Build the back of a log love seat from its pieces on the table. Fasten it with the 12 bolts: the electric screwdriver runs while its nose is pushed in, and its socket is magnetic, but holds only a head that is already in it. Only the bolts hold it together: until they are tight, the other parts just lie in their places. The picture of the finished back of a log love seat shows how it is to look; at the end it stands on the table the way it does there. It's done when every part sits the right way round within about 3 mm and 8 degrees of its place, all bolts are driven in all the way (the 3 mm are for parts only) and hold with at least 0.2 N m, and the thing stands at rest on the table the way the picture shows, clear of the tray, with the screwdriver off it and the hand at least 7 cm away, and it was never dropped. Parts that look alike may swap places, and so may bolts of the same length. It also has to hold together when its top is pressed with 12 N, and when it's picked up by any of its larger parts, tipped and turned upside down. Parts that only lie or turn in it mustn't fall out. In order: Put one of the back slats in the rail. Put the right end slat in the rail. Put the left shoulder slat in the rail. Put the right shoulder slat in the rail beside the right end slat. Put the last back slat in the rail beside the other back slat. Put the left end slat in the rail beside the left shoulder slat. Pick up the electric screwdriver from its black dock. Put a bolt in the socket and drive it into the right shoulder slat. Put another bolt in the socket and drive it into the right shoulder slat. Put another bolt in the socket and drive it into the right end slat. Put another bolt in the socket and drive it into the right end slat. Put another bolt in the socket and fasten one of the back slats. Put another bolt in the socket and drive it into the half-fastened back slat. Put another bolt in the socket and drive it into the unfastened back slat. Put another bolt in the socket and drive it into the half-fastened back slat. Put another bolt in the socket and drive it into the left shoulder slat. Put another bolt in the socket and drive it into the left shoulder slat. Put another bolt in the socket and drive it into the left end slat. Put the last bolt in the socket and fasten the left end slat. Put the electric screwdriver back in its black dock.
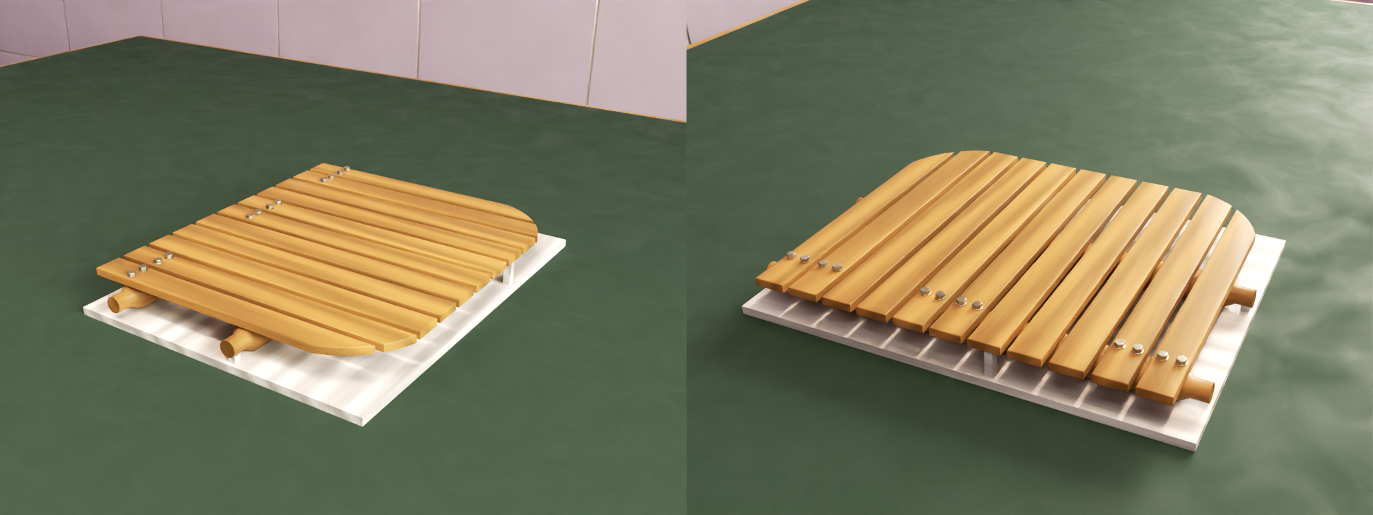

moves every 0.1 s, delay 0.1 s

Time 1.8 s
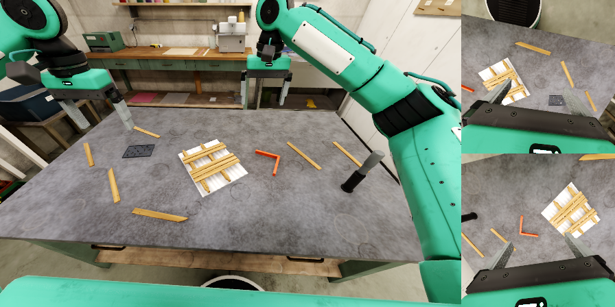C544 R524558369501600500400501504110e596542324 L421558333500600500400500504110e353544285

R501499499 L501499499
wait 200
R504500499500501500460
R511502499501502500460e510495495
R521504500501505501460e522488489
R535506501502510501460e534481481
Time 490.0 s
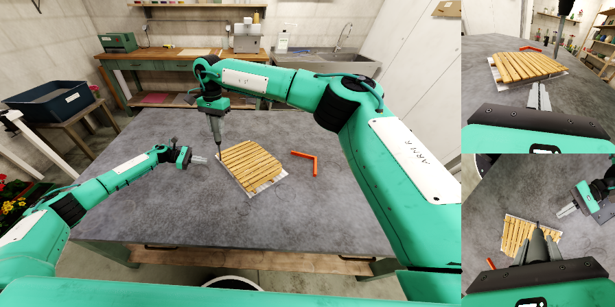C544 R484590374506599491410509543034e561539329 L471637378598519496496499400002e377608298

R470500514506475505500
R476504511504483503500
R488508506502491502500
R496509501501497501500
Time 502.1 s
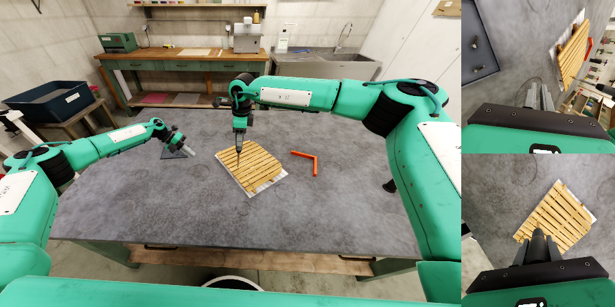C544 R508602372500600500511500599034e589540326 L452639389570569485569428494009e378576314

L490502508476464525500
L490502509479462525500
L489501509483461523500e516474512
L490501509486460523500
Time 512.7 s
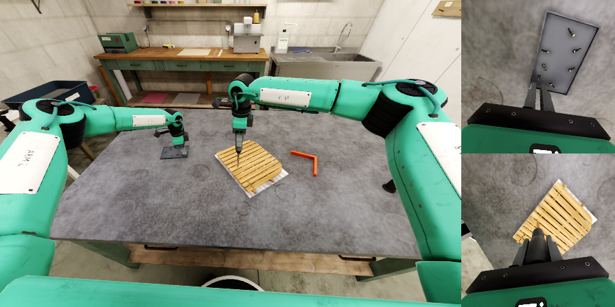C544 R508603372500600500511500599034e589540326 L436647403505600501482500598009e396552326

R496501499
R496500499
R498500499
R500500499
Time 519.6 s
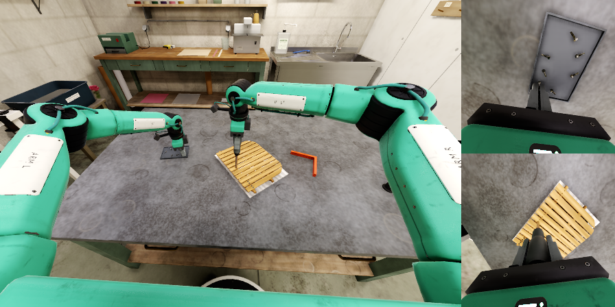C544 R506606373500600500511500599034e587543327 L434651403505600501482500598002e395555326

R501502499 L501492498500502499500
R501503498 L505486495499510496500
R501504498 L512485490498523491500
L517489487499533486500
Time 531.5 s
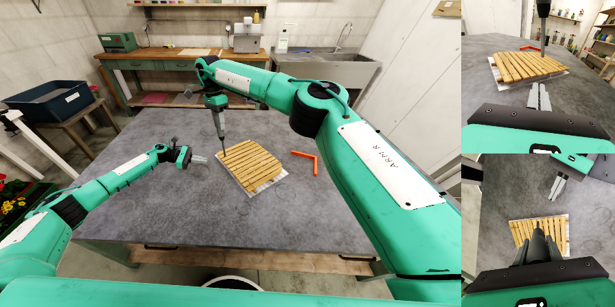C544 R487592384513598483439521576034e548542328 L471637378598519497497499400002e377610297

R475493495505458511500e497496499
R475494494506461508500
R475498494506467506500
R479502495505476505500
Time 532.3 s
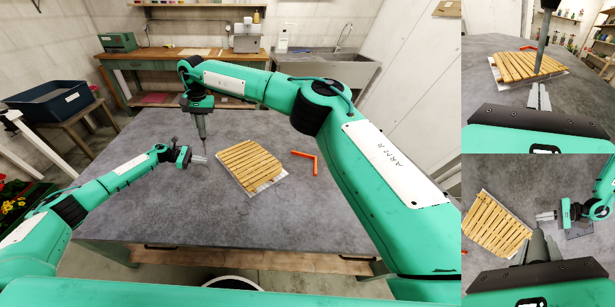C544 R470592381500600501400500504034e548541328 L471637378598519497497499400002e377610297

hold
hold
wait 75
L500497500
L500495502e503495506
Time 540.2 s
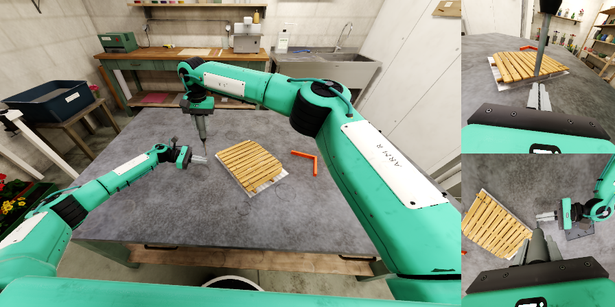C544 R470593381500600500400500504034e548541328 L471637378598519497497499400002e377610297

L500492504
L500491505
L500493503
L500493501
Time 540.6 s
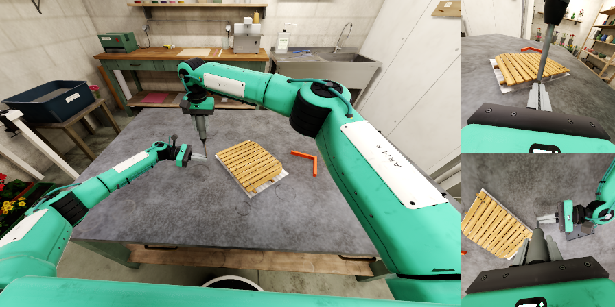C544 R470593381500600500400500504034e548542328 L471635380598519497497499400002e378608298

L500494499
L500495499
L501496499
L501497500
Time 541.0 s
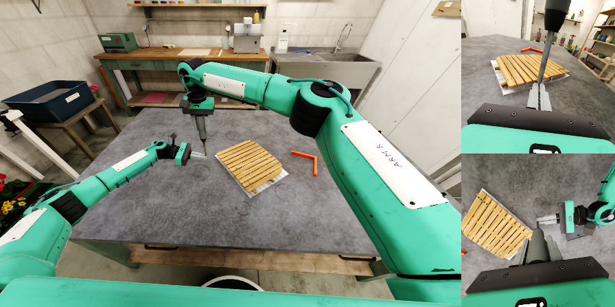C544 R470593381500600500400500504034e548542328 L470633381598519497497499400002e377607299

R501499498500512500500 L500498499
R500499498500531500500
R500499498500545500500 L500498498
R501499498500552500500 L502497498
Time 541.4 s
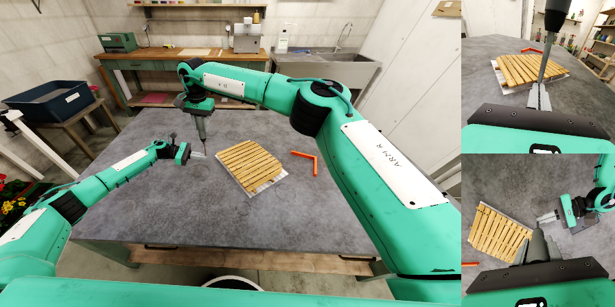C544 R470593381500600500406500533034e548541328 L470633381598520497497499400002e377607299

R501498498500554500500
R501497499500554500500 L503498500
R500498499501555500500 L501499500
R500498498501555501500 L500499500
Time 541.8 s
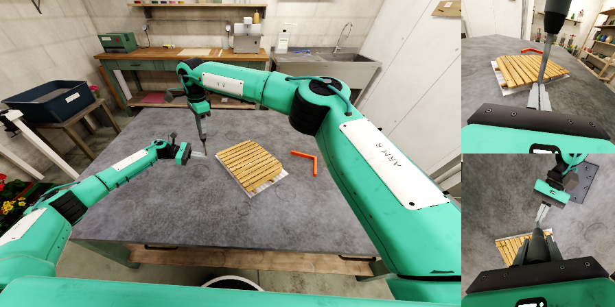C544 R470593381501600500456500590034e547540327 L471633381598519497497499400002e377607299

R501498498501555501500 L499499499
R501497499500554501500 L500498498
R501498499500529501500 L501498497
R501498499501492500500
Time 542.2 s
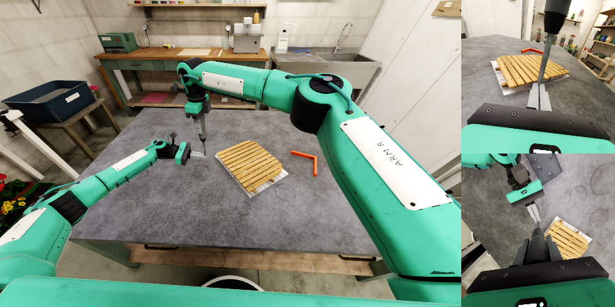C544 R470593381500600499531501595034e547539327 L470632381598519497497499400002e377607299

R501498499501477500500 L502499499
R501498499501486500500
hold
hold
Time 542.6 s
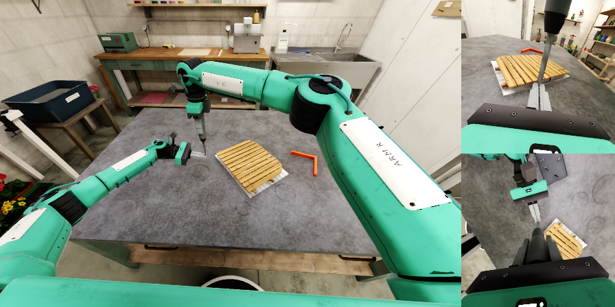C544 R470593381501600500511500599034e546539327 L470633381598519497497499400001e377607299

hold
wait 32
L501499498500501500514
L501499498500501500509
hold
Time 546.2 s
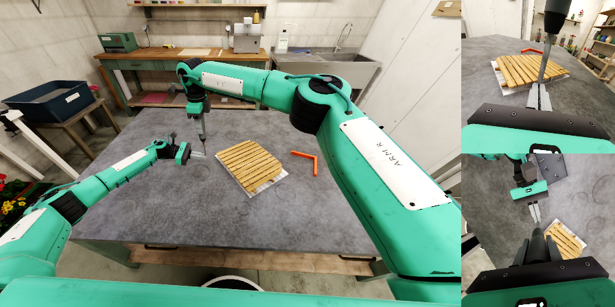C544 R470593381501600500511500599034e547539327 L470633380598519496496499400013e377607299

hold
R503496498 L497499499
R507491498 L490501500
R516489497 L484503501493499503500
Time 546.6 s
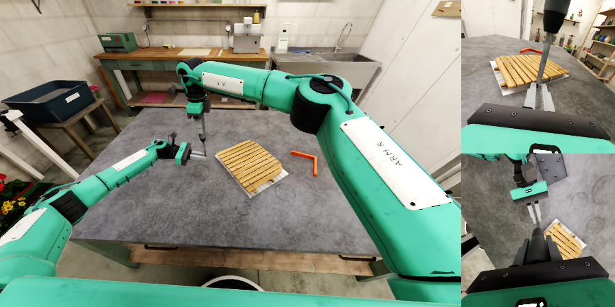C544 R470593381500600500511500599034e547539327 L470633380598519496496499400010e377607299

R530493494e529493501 L480504504478497508500
R542499492 L480504506465494514500
R549504491 L483504507459491517500
R549508491 L485503508457488519500e501469517
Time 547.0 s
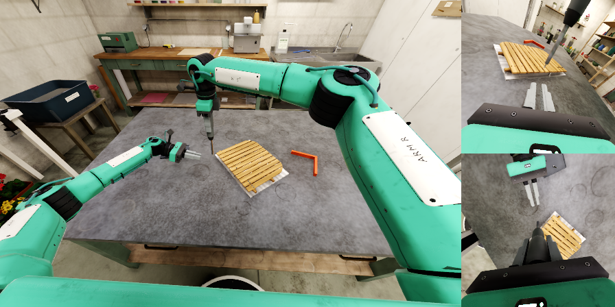C544 R481590379500600501511499599034e560535328 L462634382596528493502471404010e375601301

R547511490 L486503508457485520500
R542514490499500500500 L485502508457482521500
R535515491 L486504507459479522500
R525514494 L488503507461476522500
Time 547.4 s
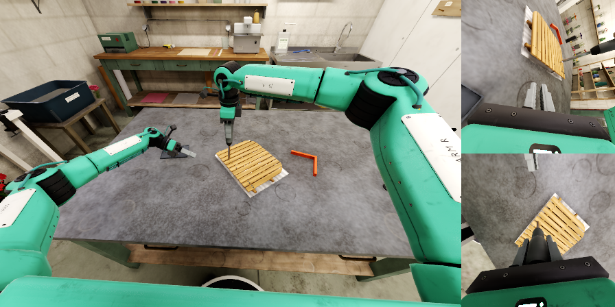C544 R500596376500600501511499599034e580536327 L455636386587547489533425443010e374589307

R513511496 L489503507462473523500
R504508498 L488503507464470523500
L487502507467468523500
L488502508469466523500
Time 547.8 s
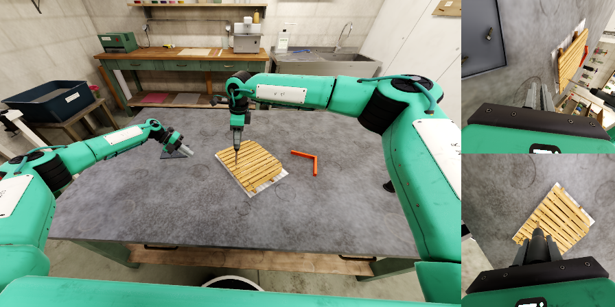C544 R506602375500600500511500599034e586539326 L450638389574567487568427507010e376578311

L489501509472464522500e513473514
L489501509475462522500
L488500508477459522500
L488501508480458521500
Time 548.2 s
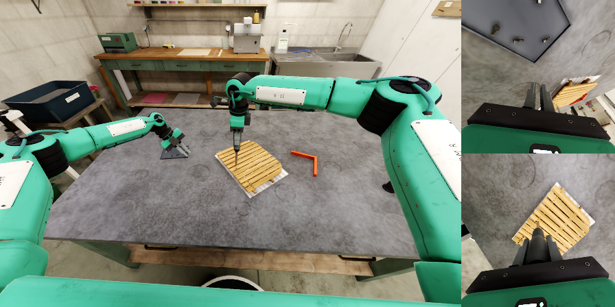C544 R506603375500600500511500599034e586539326 L444640393556582490565465568010e379568316

L487501509483457520500
L486501510485455520500
L486501510488454519500
L485501511492454518500e520480511
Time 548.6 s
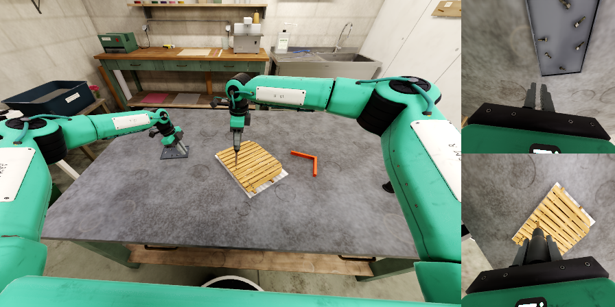C544 R506603375500600500511500599034e586539326 L438641398534594495514500599010e384558319

L484502511495454517500
L485503511497457514500
L486504510500463512500
L490506508501473509500
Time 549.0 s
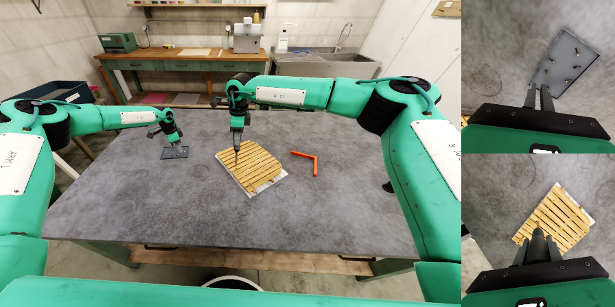C544 R506603375500600500511500599034e586539326 L431643403513599501450505586010e390550323

L495509504501486504500e509511505
Re498501500 L499509500500495501500
L500505499e502511502
hold
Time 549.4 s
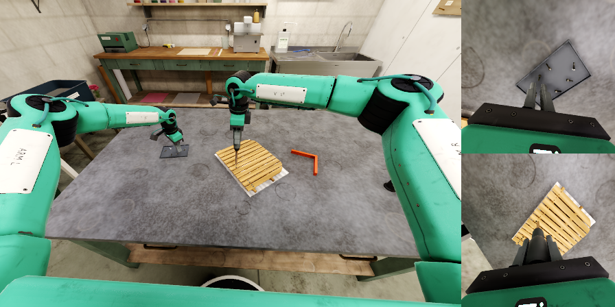C544 R506601374500600500511500599034e586538326 L428645405504600504429500571010e394549324

hold
hold
hold
hold
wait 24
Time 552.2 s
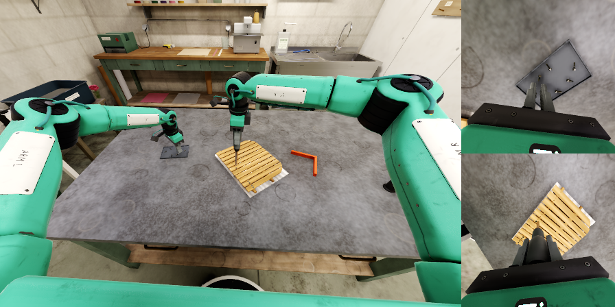C544 R506602375500600500511500599034e586538326 L428646405504600504429500571010e393551324

hold
hold
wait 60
R499499498
R496500499
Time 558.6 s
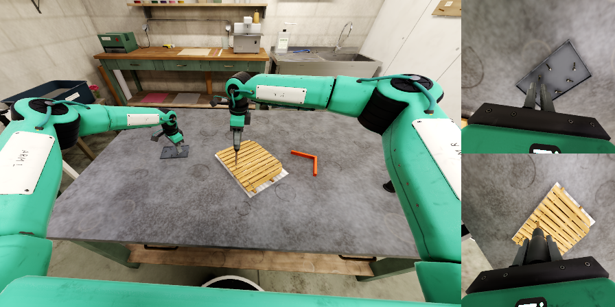C544 R506602375500600500511500599034e586538326 L428646405504600504429500571010e393551324

R496501499
R498501499
R500501499
R501501499
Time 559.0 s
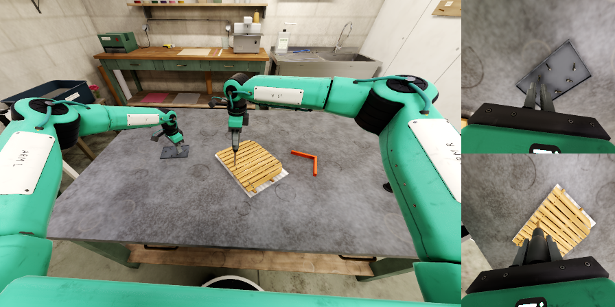C544 R505603375500600500511500599034e584539326 L428646405504600504429500571010e394551324

L499500497
R501500499 L497504496500502501500
R501500499 L497507496
R501500498 L498509497500502500500
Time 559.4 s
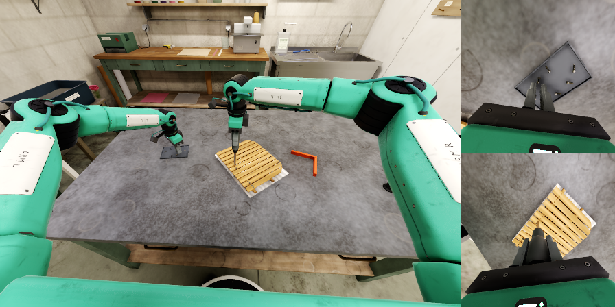C544 R505604375500600500511500599034e584539326 L427648405504600504430500572010e393551324

R501500498 L499507498
L501504498
R501499499 L502501499
R501499499
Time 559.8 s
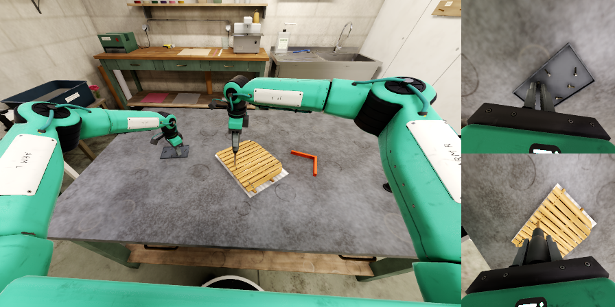C544 R505605375500600500511500599034e585540327 L427650404504600504431500573010e393553324

hold
L501501499500500500490
hold
hold
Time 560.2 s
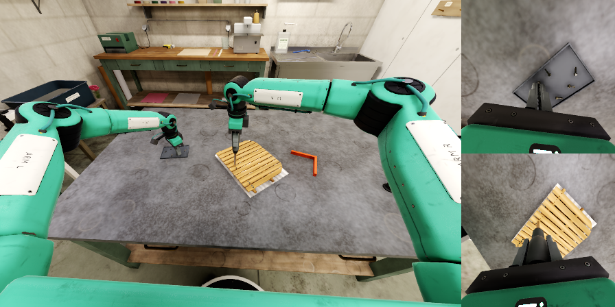C544 R505605375500600500511500599034e584540327 L427650404504600503431500573002e393553325

hold
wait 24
R501499499
R501500499
R501501500
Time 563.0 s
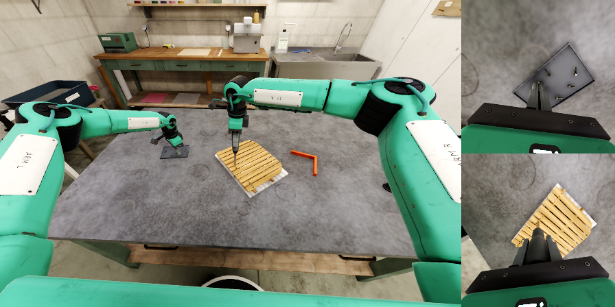C544 R505605375500600500511500599034e584540327 L427650404504600503431500573002e393553325

R501501500
R500501499
R501500499
R501500499
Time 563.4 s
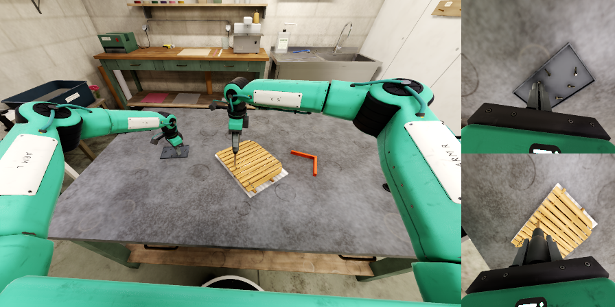C544 R505606375500600500511500599034e584541327 L427650404504600503431500573002e393553325

hold
hold
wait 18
R501501499 L501498498500501500500
R501502499 L502491497500503499500
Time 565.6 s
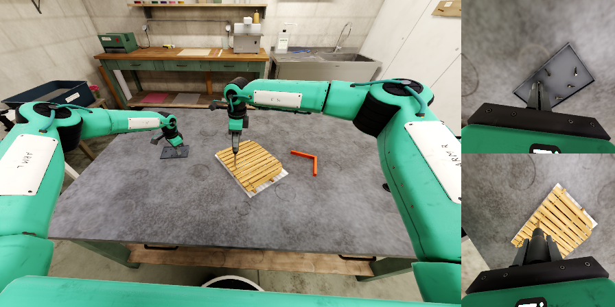C544 R505606375500600500511500599034e584541327 L427650404504600503431500573002e393553325

R500503499 L505486494500510496500
R500503499 L512485490499523492500
R501504499 L518489487499535489500
R501504499 L520492487500542486500
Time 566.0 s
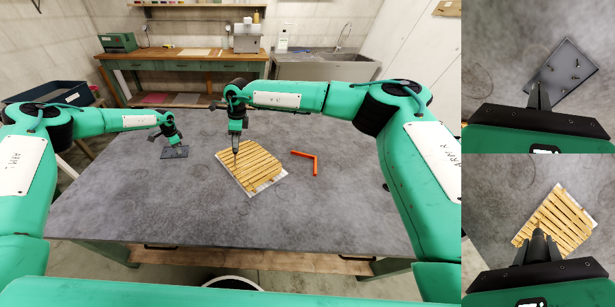C544 R505606375500600500511500599034e584541327 L430646402512599501450505587002e390552323

L520494487503545483500
L519495488506544482500
L519496488509545480500
L517496488512544479500
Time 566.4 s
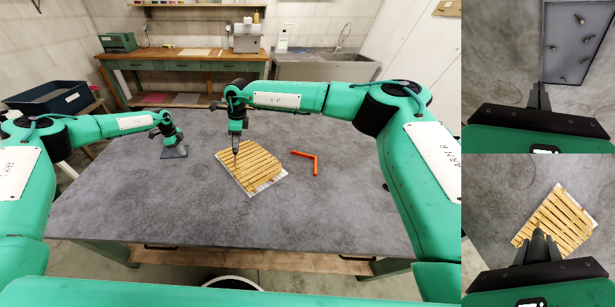C544 R505607375500600500511500599034e584541327 L439644397533594492515503599002e385559320

R501503499 L516496489515542479500
L516496490519541478500
L517496491522539477500
L516497490524537477500
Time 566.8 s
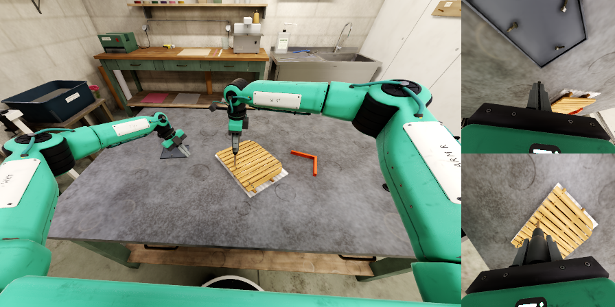C544 R505607375500600500511500599034e584541327 L445642393554583486565469570002e381569317

L516496490526535477500
R501503499 L516496490529534476500e498523493
L516495491532532476500
L515495491534529477500
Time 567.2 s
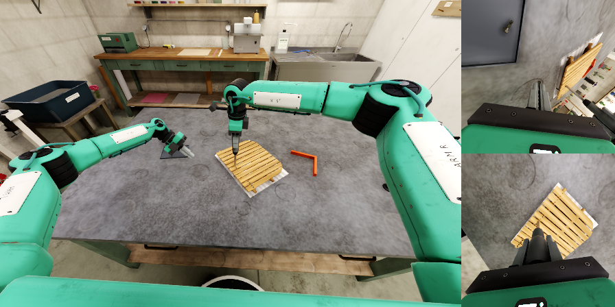C544 R505607375500600500511500599034e584541327 L452641389572567484569429513002e379579314

R500503499 L515495491536526477500
L515496491538523477500
L515496491540520478500
R501503499 L517496490541518478500
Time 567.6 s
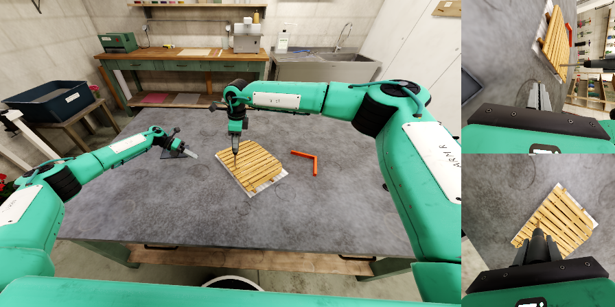C544 R505607375501600500511500599034e584541327 L458639386586550486537422450002e377590309

L518495489542516479500
R501504499 L518495490543513480500
L517496490541509483500
L516497490535506486500e503522488
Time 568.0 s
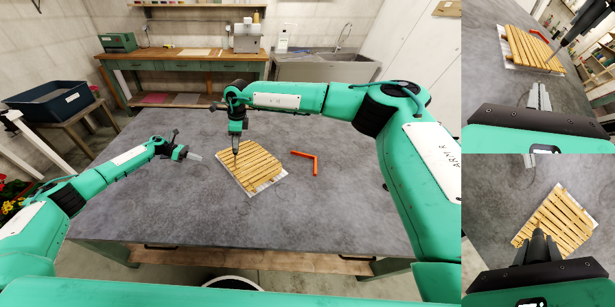C544 R505607375500600500511500599034e584541327 L465638382595530492503463407002e377602303

R501503499 L514496491527504490500
L511497493518502493500
L508498495510501496500
hold
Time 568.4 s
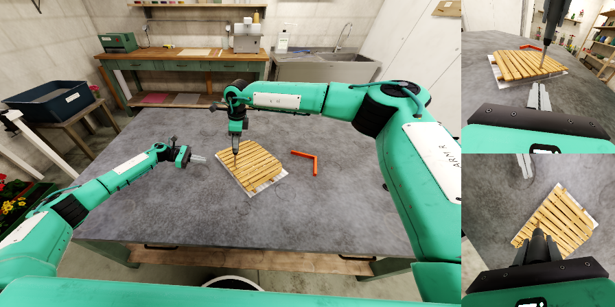C544 R505607375500600500511500599034e584542327 L470637379598519496496498400002e377610298

L502499499501500500500
R501504500 L501499499
hold
R501504499
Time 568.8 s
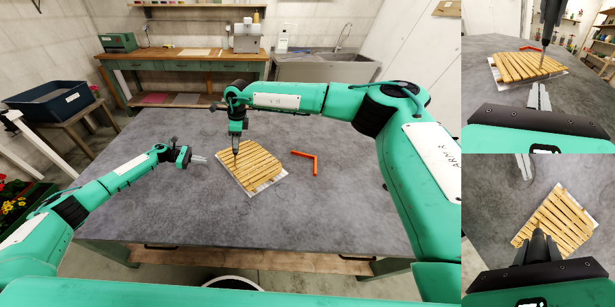C544 R505608376500600500511500599034e584542328 L471637378598519496496500400002e378610297

hold
hold
hold
hold
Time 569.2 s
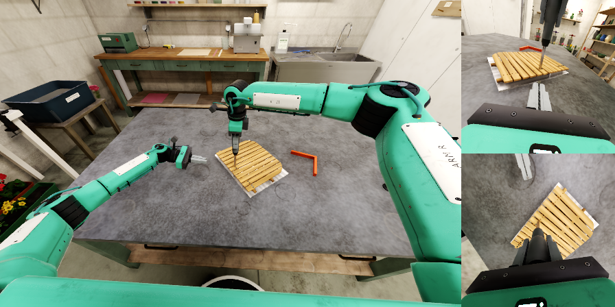C544 R505608375500600500511500599034e584542328 L471637378598519496496499400002e378610297

hold
hold
hold
hold
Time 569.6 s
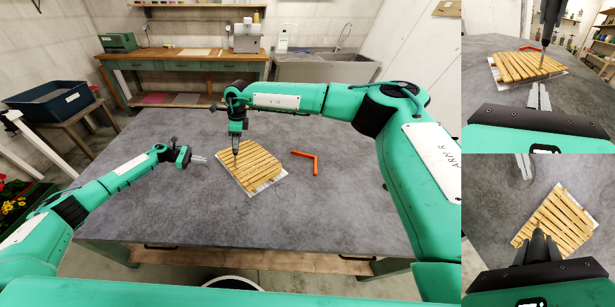C544 R505608375500600500511500599034e584542327 L471637378598519496496499400002e378610297

hold
hold
hold
hold
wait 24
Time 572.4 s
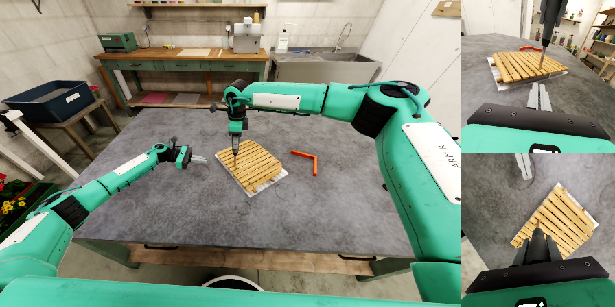C544 R505608375500600500511500599034e584542327 L471637378598519496496499400002e378610297

hold
hold
hold
hold
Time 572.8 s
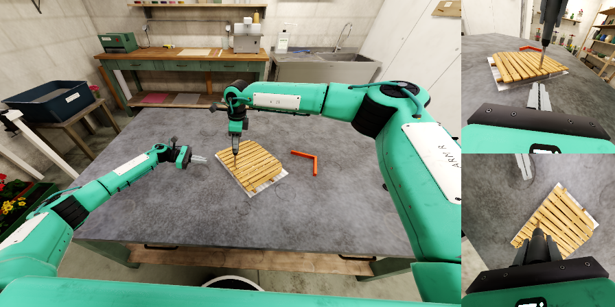C544 R505608375500600500511500599034e584542327 L471637378598519496496499400002e378610297

hold
hold
hold
hold
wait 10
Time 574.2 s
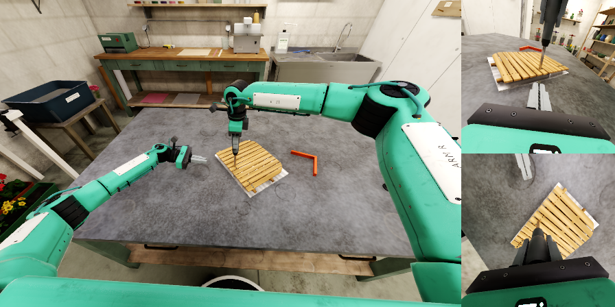C544 R505608375500600500511500599034e584542327 L471637378598519496496499400002e378610297

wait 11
R501501499
R501499499
R499498501499500498500
R496499502498500496500
R491501504497500492500
